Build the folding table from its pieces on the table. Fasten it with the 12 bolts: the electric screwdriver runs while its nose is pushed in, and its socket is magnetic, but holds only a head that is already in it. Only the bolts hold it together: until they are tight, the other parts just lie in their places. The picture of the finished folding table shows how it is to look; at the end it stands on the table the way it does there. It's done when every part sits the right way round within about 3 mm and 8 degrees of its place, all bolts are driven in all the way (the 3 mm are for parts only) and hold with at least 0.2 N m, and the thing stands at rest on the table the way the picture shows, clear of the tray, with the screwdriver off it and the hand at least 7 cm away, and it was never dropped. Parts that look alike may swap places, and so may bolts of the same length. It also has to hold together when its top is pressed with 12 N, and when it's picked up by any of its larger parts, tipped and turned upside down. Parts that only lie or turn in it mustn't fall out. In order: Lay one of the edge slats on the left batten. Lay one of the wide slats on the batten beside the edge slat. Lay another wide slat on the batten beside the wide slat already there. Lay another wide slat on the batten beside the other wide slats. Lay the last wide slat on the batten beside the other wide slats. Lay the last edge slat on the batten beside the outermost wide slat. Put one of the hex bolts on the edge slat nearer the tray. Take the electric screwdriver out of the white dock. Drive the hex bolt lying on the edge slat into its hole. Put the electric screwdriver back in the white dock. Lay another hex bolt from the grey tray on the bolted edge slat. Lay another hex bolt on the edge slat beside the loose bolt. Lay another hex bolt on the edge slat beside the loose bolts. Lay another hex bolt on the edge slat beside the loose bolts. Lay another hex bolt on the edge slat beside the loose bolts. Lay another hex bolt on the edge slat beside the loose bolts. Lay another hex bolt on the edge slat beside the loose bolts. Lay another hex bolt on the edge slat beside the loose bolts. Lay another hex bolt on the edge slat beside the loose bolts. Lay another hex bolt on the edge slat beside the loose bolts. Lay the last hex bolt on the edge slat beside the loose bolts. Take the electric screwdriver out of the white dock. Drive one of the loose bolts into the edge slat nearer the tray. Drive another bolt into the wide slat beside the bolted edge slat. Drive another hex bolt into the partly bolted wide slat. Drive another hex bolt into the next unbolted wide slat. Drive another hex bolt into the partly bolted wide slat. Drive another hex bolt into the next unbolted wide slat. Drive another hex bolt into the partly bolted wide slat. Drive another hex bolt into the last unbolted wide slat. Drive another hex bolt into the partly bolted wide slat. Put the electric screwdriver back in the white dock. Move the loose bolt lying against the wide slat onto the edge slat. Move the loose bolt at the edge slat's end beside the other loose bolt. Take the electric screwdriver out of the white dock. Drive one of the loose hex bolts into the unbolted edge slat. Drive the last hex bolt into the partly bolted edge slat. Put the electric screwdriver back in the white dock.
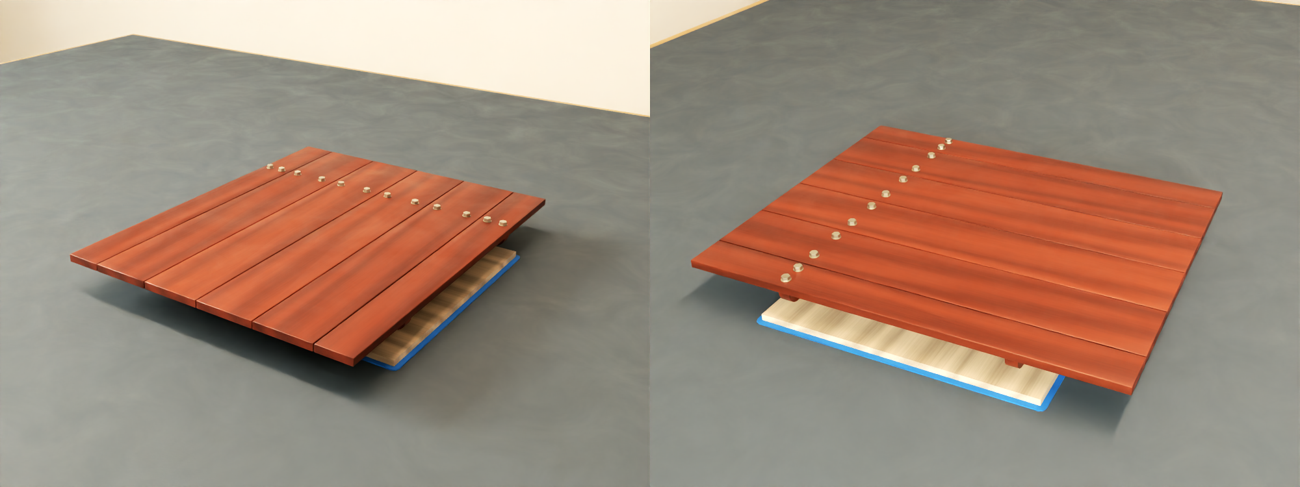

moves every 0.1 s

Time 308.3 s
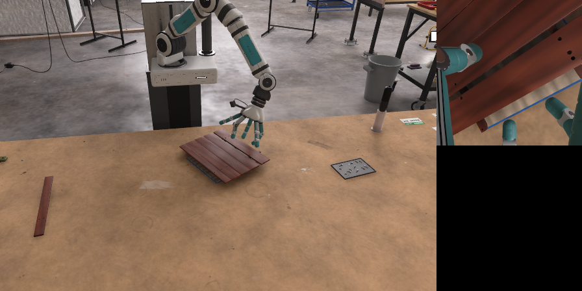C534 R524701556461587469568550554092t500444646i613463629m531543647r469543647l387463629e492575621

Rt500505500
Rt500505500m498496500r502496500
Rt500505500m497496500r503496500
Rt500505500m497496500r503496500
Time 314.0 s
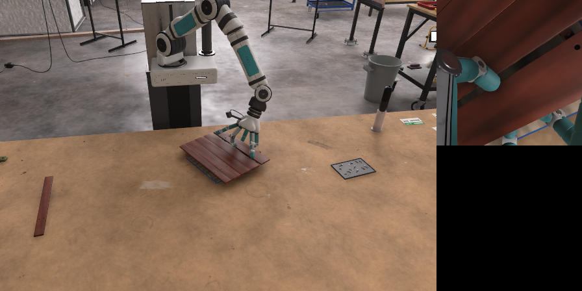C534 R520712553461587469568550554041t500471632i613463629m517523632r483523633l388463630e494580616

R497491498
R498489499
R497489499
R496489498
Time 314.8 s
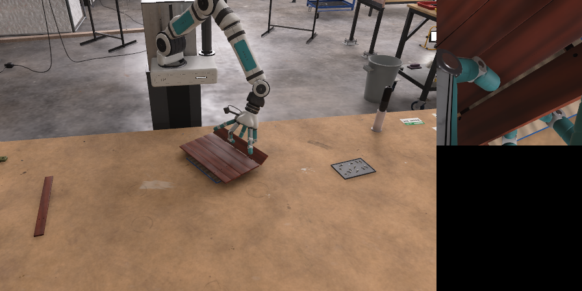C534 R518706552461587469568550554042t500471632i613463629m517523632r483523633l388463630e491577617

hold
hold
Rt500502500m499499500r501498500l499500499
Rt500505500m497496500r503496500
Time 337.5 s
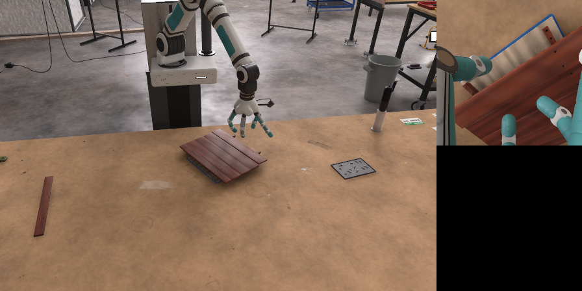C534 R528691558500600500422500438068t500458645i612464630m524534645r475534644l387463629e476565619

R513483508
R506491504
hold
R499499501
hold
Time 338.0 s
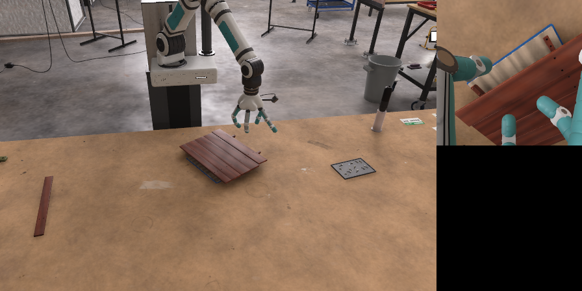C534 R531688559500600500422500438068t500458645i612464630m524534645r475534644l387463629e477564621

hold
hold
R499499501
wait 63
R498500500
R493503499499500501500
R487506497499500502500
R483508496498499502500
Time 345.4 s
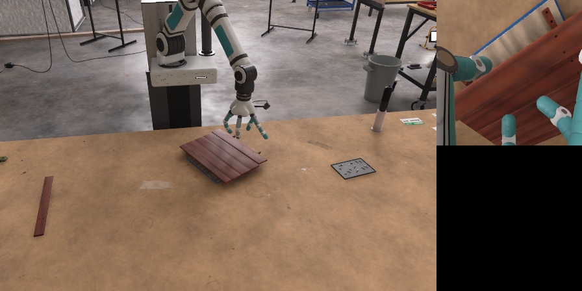C534 R521694556495600496422494438068t500458645i612464630m524534645r475534644l387463629e475565619

R483508494498500502500
R482509494498500502500
R482509495498500503500
R483509495497500503500
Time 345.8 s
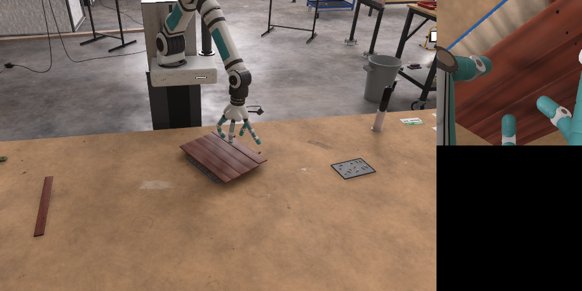C534 R514698553492599493422489438068t500458645i612464630m524534645r475534644l387463629e475566617

R483509497497500503500
R481507504
R479504512499500501500
R473501525
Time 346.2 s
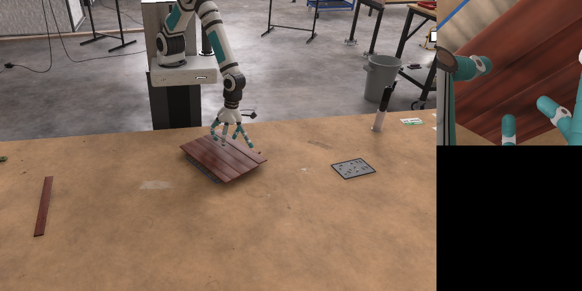C534 R506701554489599490423485438068t500458645i612464630m524534645r475534644l387463629e473565617

R469499536
R466498541
R466498542
R468499540
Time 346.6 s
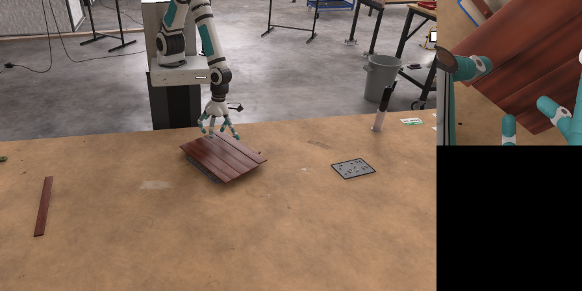C534 R492701570489599490423485438068t500458645i612464630m524534645r475534644l387463629e466557626

R471500535
R480503524
R489507513
R496511505
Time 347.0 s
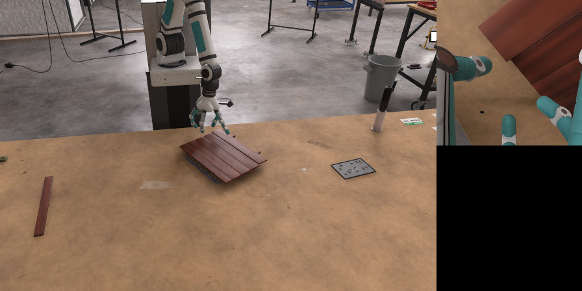C534 R483703581489599490423485438068t500458645i612464630m524534645r475534644l387463629e462553631

R501511500
R503508497
R503504496
R502502497
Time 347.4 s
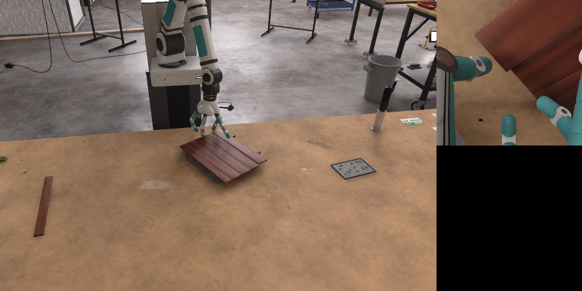C534 R484707580488599490423485438068t500458645i612464630m524534645r475534644l387463629e464556627

R502500497
R502499497
R502499498
hold
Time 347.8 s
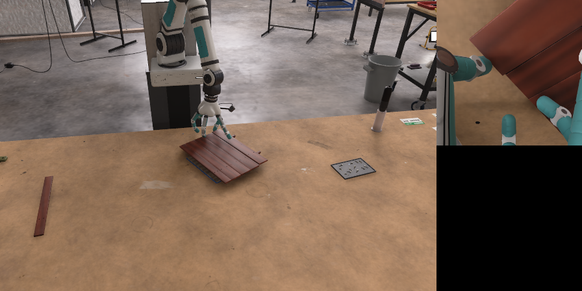C534 R486707578488599490423485438068t500458645i612464630m524534645r475534644l387463629e465556626

R499499500
R497496502
R496492504
R496489504
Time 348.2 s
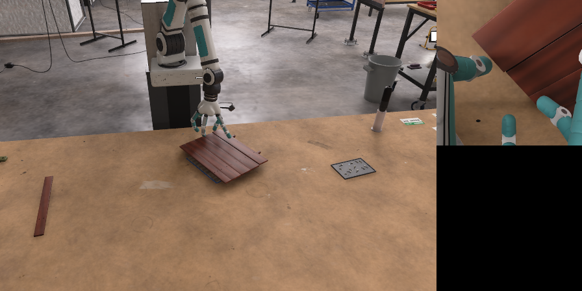C534 R485705579488599490423485438068t500458645i612464630m524534645r475534644l387463629e464555628

R498487501
R504490495
R511493486
R520497474
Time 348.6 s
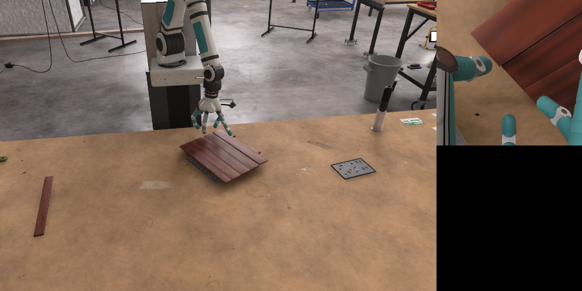C534 R487702576488599490423485438068t500458645i612464630m524534645r475534644l387463629e463555629

R528498465
R532498461
R532498461
R530497464
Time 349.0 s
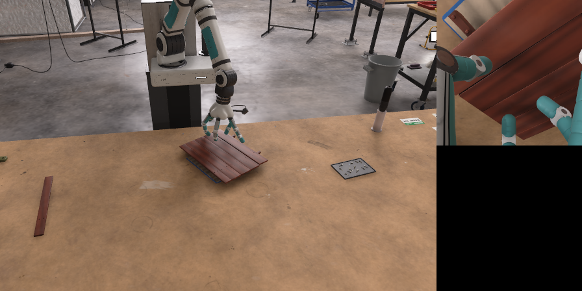C534 R500701561488599491423485438068t500458645i612464630m524534645r475534644l387463629e470561620

R526498469
R521501480
R516505491
R514506499
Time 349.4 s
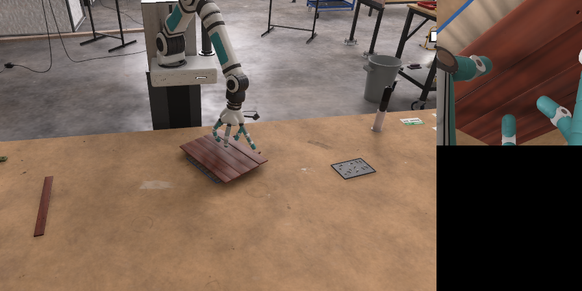C534 R510702551488599491423485438068t500458645i612464630m524534645r475534644l387463629e475567615

R513507502
R513507503
R513507503
R512506503
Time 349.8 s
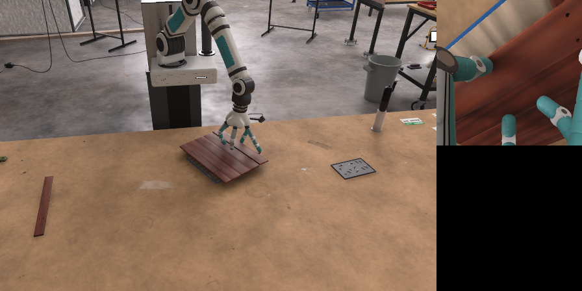C534 R516705552488599490423485438067t500460644i612464630m524534645r475534644l387463629e479570614

R510507502
R505506500
R500505498t500491503
R497504496t500488504
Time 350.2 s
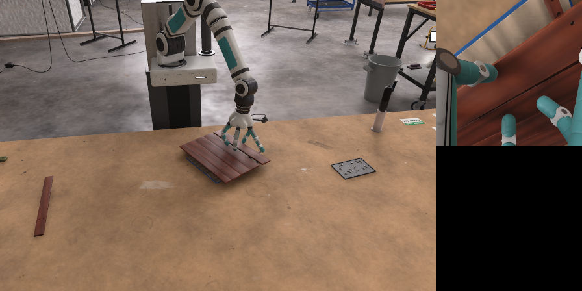C534 R519706552489599491423486438063t500466641i612464630m524534645r475534644l387463629e480572613

R496504496t500487505
R496504496t500487505
Rt500487505
R499505500t500488504
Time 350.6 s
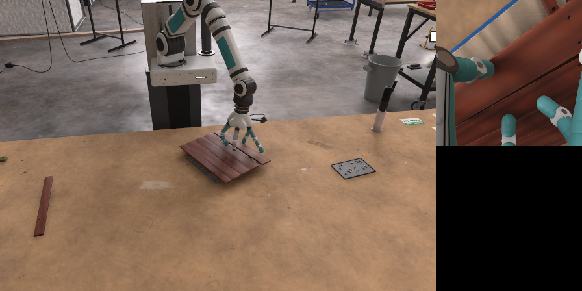C534 R518705551490599491423487437066t500461643i612464630m524534645r475534644l387463629e480572613

R501504502t500488504
R502499503t500487504
R504492504499501501500t500486504
R508484506501501499500t500492502
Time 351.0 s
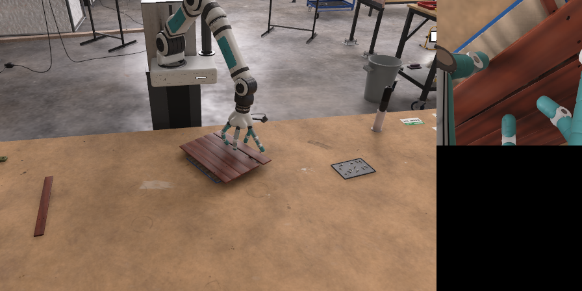C534 R519705552489599491423486438073t500450647i612464630m524534645r475534644l387463629e480571614

R513474509502500496500t500506499
R518468513504500494500t500509498
R521465515506500493500t500507498
R518471512505500494500
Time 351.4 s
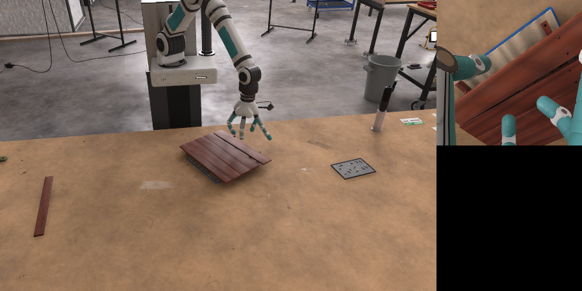C534 R527692557497600497422495437069t500457645i612464630m524534645r475534644l387463629e478566619

R512481509503500496500
R506491505502500498500
R501496502
hold
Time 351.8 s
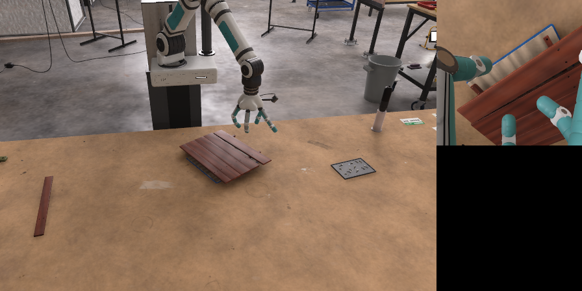C534 R531687559500600500422500437068t500458645i612464630m524534645r475534644l387463629e477564621

hold
hold
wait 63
R496504499499500501500
R490511497498500502500
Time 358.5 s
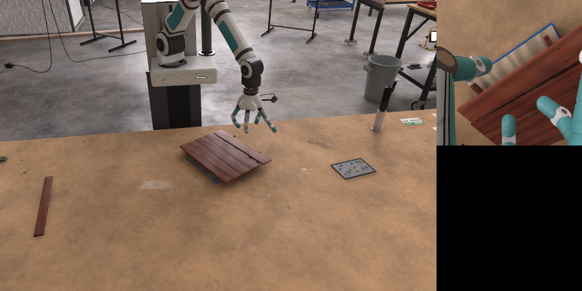C534 R530688559500600499422499437068t500458645i612464630m524534645r475534644l387463629e477564621

R483521495496500505500
R476528494494500507500
R477528495494500506500
R481524496496500505500
